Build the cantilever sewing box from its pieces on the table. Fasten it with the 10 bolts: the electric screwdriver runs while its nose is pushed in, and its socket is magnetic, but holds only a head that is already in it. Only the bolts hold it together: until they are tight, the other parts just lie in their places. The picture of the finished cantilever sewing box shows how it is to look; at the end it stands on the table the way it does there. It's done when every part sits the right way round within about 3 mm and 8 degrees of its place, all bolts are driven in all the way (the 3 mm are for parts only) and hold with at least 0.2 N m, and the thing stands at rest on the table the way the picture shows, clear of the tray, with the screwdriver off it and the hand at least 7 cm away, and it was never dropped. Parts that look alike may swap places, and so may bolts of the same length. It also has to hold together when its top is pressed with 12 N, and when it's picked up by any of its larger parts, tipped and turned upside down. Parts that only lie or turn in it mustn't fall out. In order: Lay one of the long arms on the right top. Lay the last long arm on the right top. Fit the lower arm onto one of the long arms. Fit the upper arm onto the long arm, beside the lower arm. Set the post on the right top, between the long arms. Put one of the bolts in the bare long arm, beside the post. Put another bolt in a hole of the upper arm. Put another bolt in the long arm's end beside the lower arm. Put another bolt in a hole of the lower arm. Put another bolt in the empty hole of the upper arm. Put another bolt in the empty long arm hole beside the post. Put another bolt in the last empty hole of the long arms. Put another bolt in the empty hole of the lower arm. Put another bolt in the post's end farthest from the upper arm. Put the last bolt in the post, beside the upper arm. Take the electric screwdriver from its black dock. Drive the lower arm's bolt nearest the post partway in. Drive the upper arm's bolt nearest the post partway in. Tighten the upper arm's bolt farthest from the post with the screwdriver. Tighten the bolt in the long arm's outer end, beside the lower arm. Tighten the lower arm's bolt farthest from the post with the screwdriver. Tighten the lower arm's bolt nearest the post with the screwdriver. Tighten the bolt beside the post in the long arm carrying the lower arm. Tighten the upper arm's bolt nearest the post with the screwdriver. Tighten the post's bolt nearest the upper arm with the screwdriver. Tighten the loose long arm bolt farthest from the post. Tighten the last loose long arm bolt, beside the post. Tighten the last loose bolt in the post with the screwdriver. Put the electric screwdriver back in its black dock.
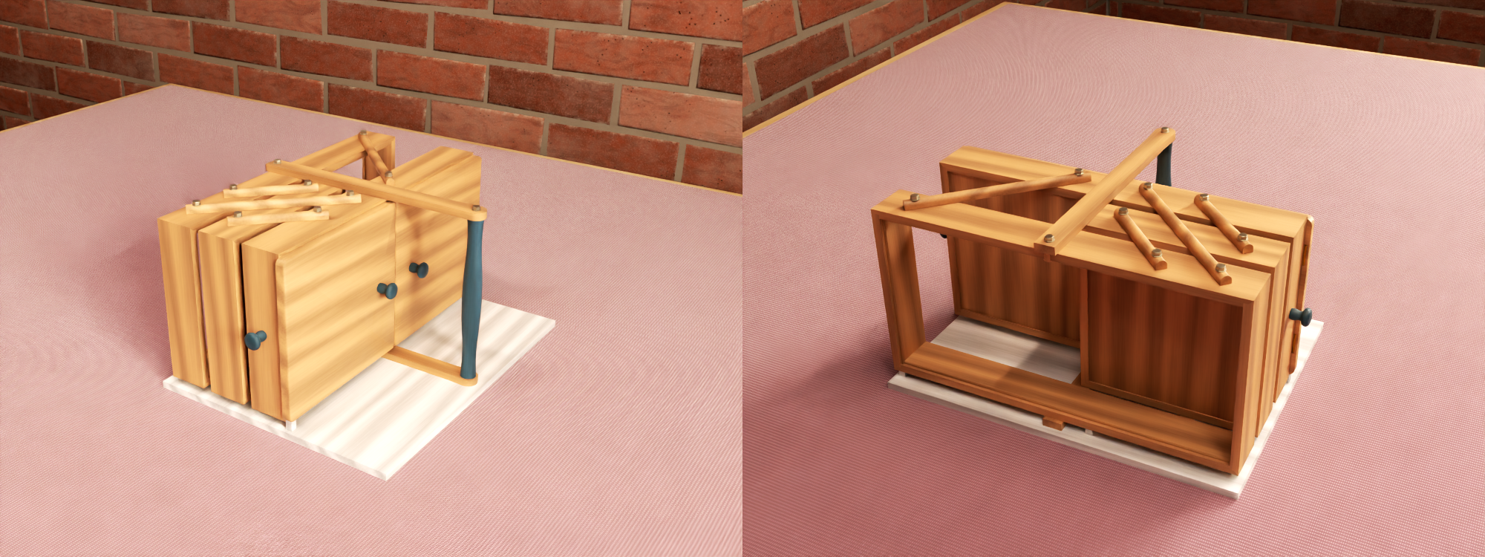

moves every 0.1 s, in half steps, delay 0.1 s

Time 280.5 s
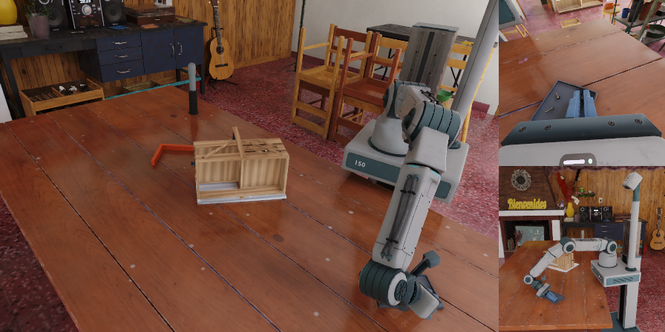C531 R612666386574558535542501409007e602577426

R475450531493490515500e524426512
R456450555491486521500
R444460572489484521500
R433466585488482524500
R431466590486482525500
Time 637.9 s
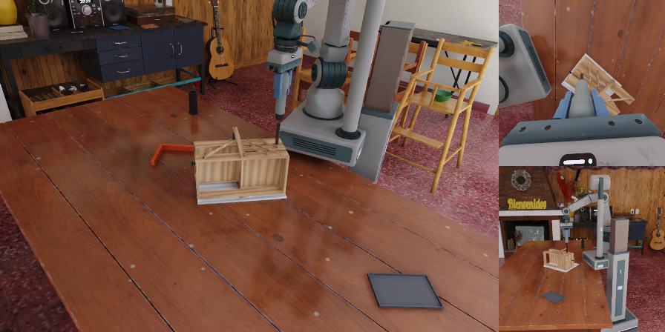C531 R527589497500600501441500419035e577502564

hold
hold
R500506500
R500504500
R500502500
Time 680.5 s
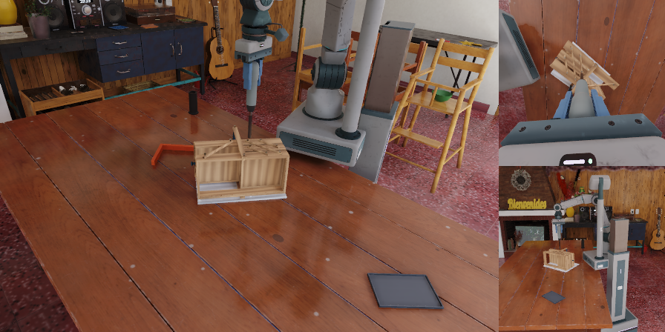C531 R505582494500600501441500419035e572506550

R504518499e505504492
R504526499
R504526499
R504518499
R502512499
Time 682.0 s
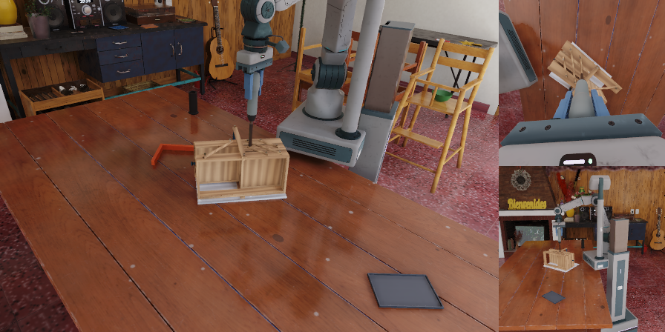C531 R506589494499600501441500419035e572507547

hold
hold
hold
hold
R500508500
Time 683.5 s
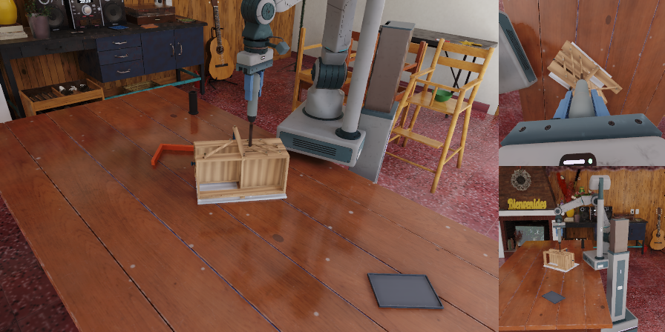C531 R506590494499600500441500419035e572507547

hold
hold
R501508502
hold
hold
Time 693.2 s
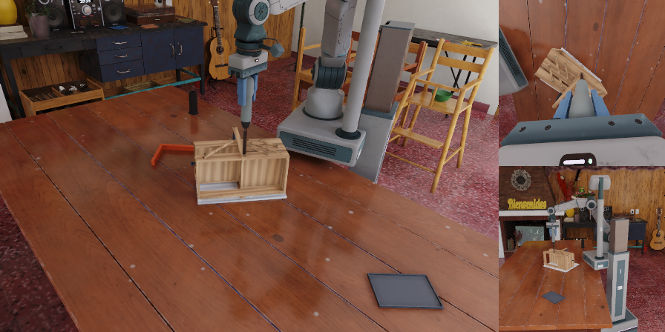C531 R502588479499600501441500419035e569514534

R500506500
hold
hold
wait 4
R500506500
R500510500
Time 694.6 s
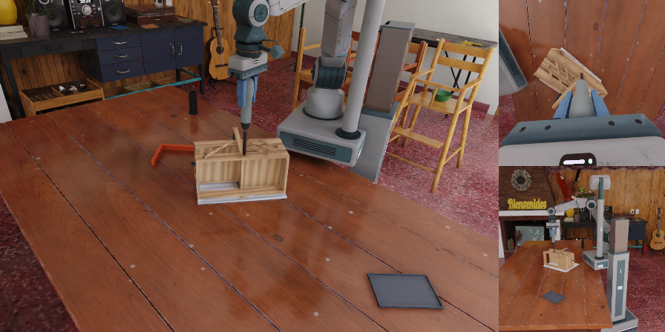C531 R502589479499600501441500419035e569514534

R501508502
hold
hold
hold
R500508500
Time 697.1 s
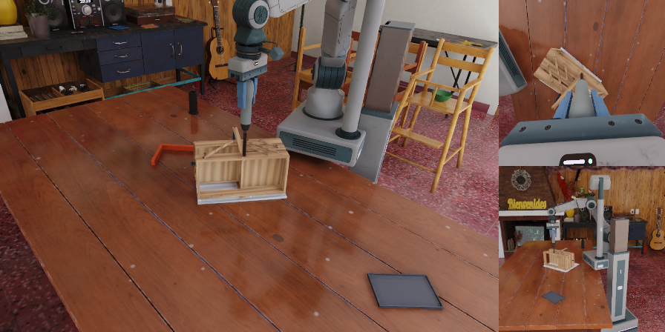C531 R502590479499600500441500419035e568514534

hold
hold
hold
hold
hold
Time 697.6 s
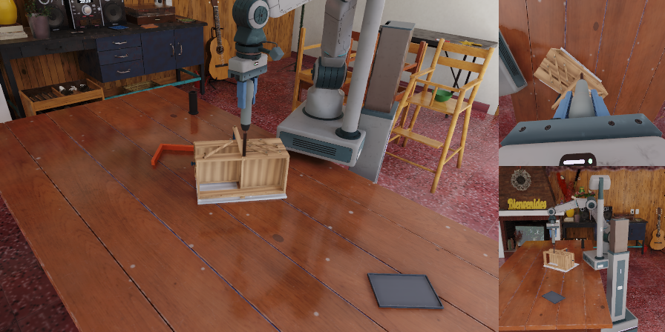C531 R502590479499600500441500419035e568514534

hold
hold
hold
hold
hold
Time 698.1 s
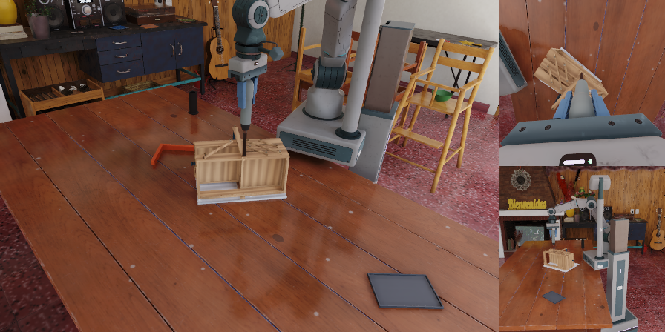C531 R502590479499600500441500419035e568514534

hold
hold
hold
hold
hold
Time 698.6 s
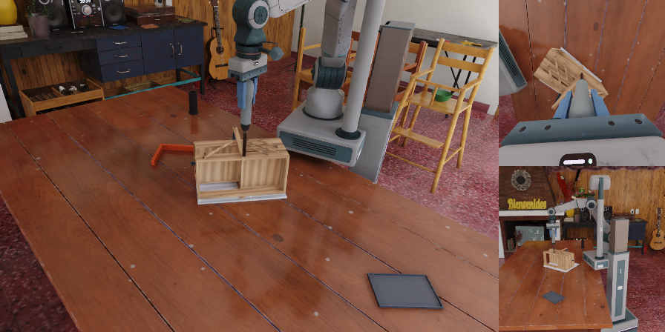C531 R502590479499600500441500419035e568514534

hold
hold
hold
hold
hold
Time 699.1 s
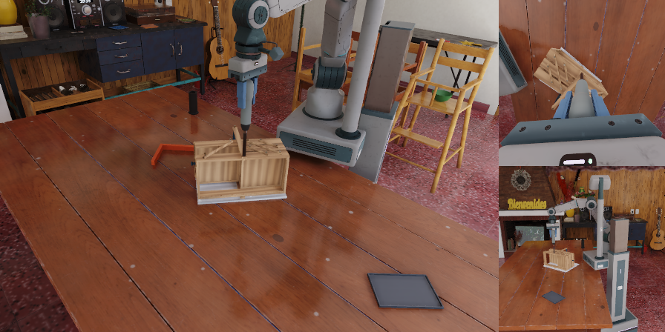C531 R502590479499600500441500419035e568514534

hold
hold
hold
hold
hold
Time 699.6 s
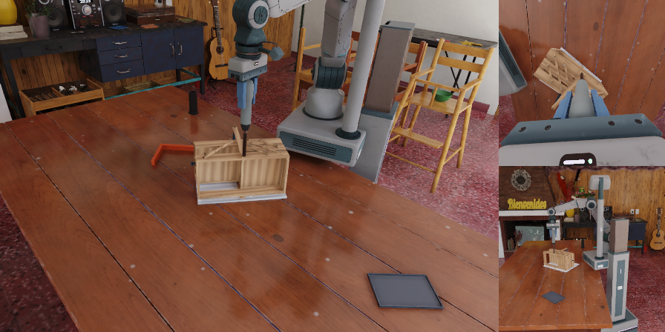C531 R502590479499600500441500419035e568514534

hold
hold
hold
hold
hold
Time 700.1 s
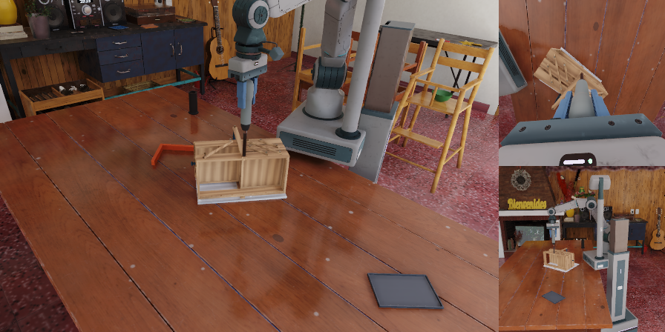C531 R502590479499600500441500419035e568514534

hold
hold
hold
hold
hold
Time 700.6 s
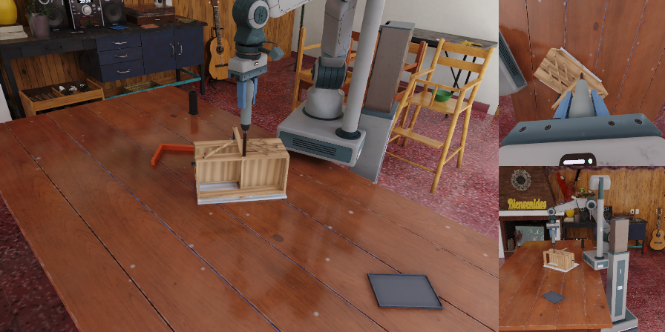C531 R502590479499600500441500419035e568514534

hold
hold
hold
R501490502
R501460502
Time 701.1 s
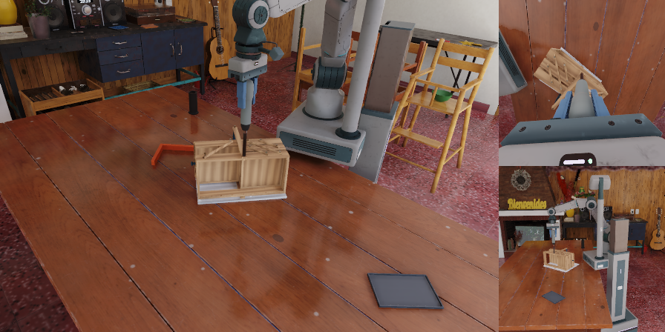C531 R502590479499600500441500419035e568514535

R501444502
R503446501
R489468498
R463488497e482516479
R434500499
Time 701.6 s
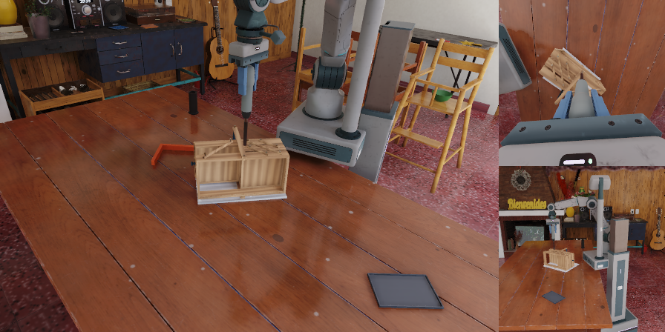C531 R500580479499600501441500419035e567514535

R410504499
R401504498
R403504498
R423506499
R447504501
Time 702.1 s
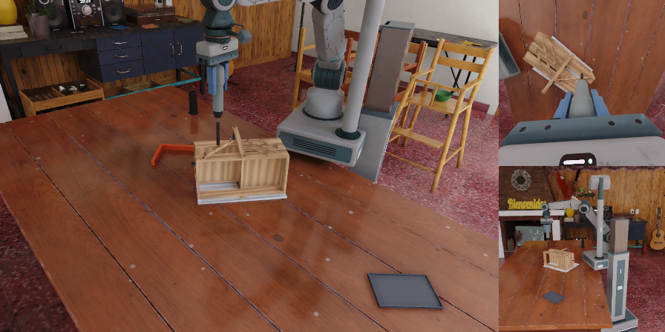C531 R478581478500600501441501419035e550525526

R470500500
hold
hold
hold
hold
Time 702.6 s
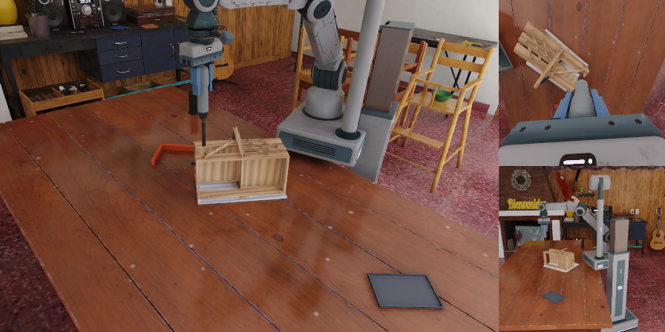C531 R472582478500600501441500419035e547527526

hold
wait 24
R502504499
R504514499
R504522499
R504522499
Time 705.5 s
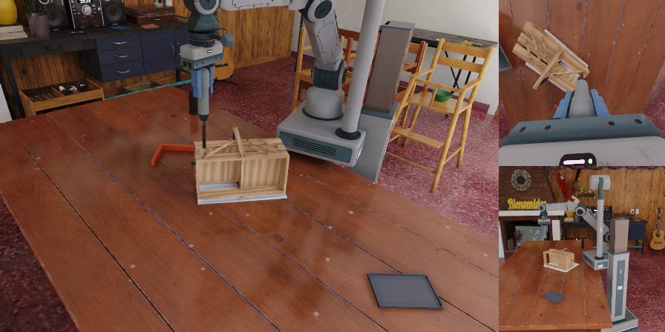C531 R473585478500600501441500419035e547527525

R502518499
R502514499
R502508499
R504506499
R503506497
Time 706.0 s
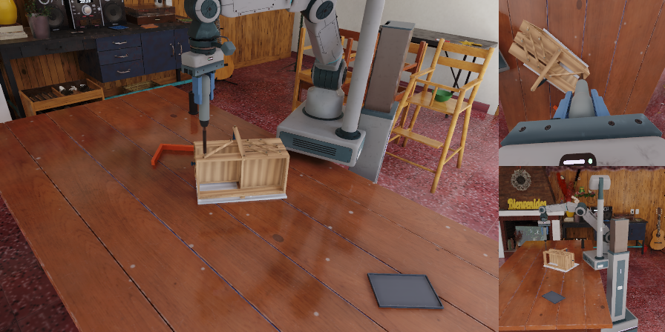C531 R473588478499600501441500419035e548527525

hold
hold
R502506499
hold
hold
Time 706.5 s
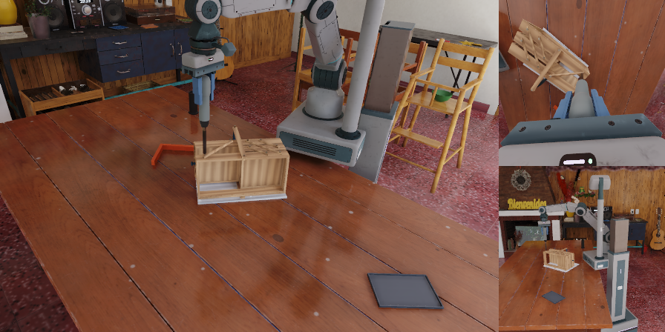C531 R473588478498600502441500420035e548527524

hold
hold
hold
hold
hold
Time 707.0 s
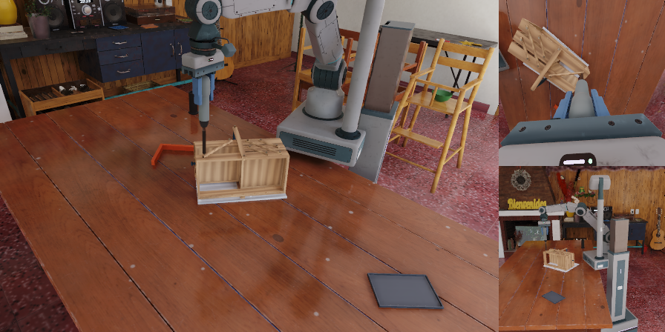C531 R473588478498600502441501420035e548528524

hold
hold
R503498497
R503494497
R503490497
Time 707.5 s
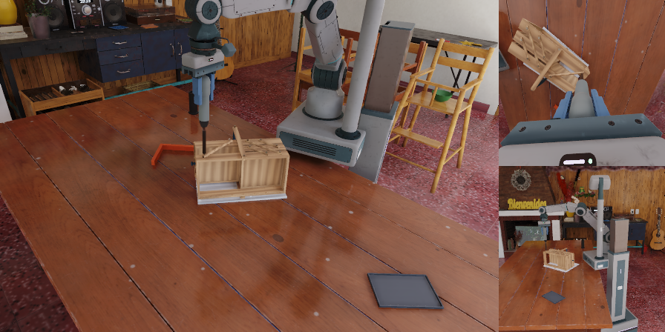C531 R473588478499600502441501419035e548528524

R502484499
R499478503
R495474504
R495474504e497504499
R495480504
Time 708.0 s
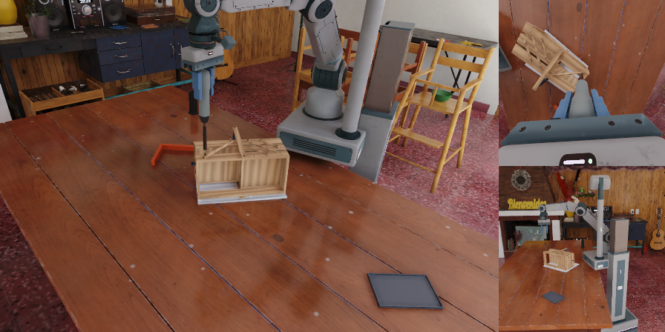C531 R473583478500600501441500419035e547528525

hold
hold
hold
hold
hold
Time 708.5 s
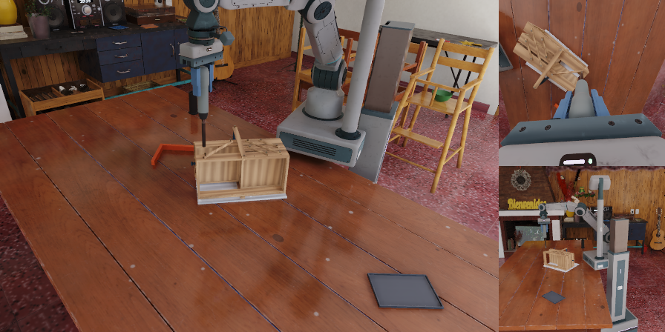C531 R472582478500600501441500419035e547528525

hold
R500496500
hold
hold
hold
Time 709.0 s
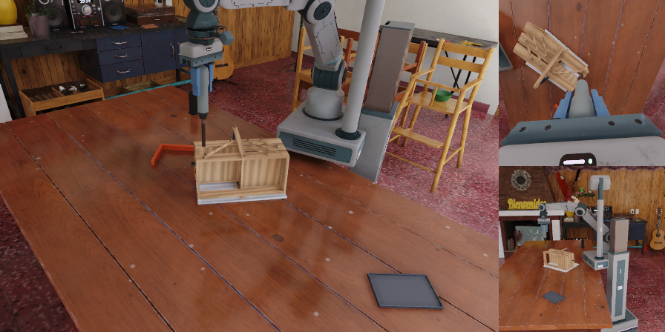C531 R472582478500600501441500419035e547528525

hold
hold
hold
hold
hold
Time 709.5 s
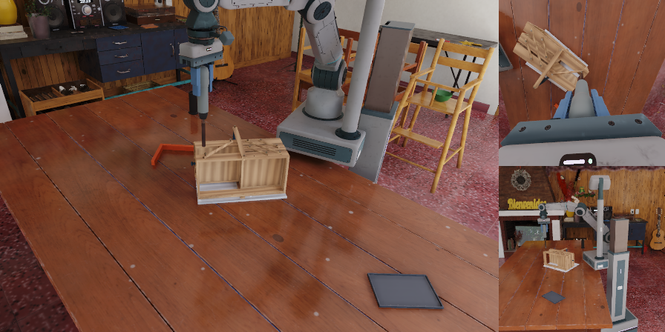C531 R472582478500600501441500419035e547528525

hold
hold
hold
hold
hold
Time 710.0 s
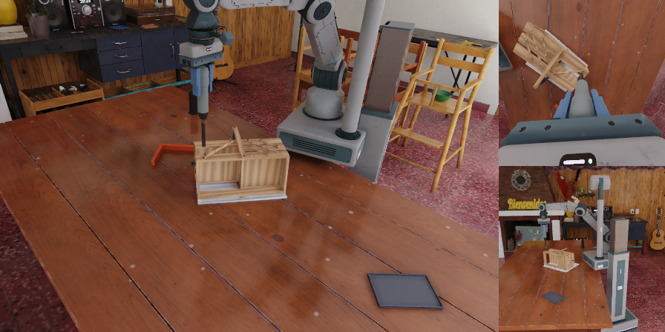C531 R472582478500600501441500419035e547528525

hold
hold
hold
hold
R503500501
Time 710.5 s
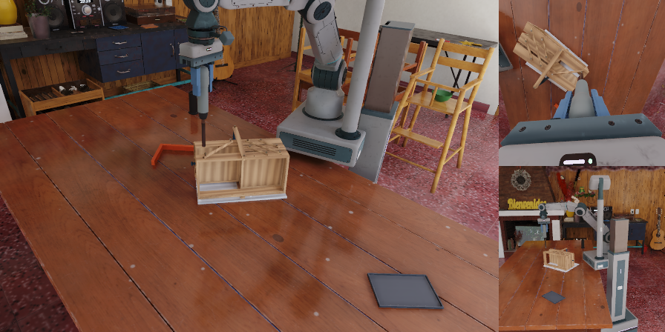C531 R472582478500600501441500419035e547528525

R504508500
R504516500
R504520500
R504520500
R504516499
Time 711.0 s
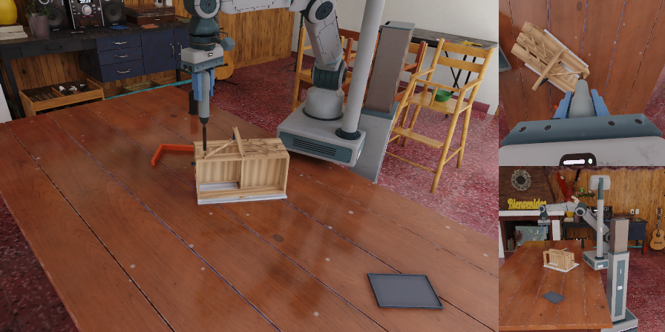C531 R473586478500600501441500419035e548528525

R503512497
R501506497
R502504499
R500502500
hold
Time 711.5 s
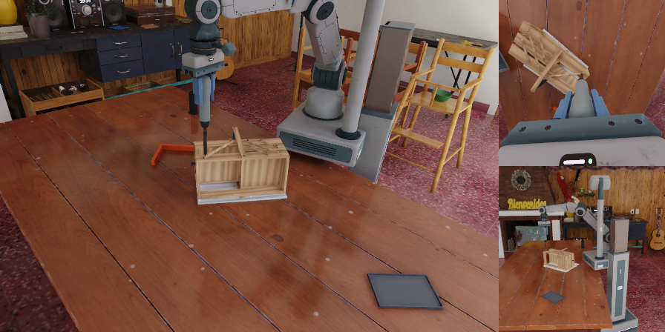C531 R473588477499600501441500419035e548528524

R500504500
R500506500
hold
hold
hold
